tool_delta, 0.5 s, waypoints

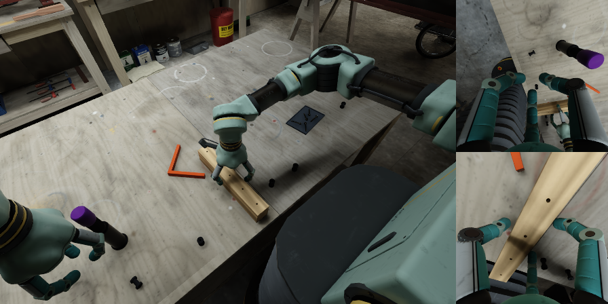R -14 606 389, 0 100 0, 79 0 61, 80, tips 0 -48 147, 41 24 146, -41 24 147. L -274 402 89, 0 100 0, -81 0 59, 27, tips 0 22 146, 19 -10 146, -19 -10 146. Base. Camera 661, -4 78 62, 100 5 0

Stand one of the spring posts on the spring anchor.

R500504430500500500501t500500500i501501500m500500500 L500500500500500500501t500500500i500500500m500500500 B500500500
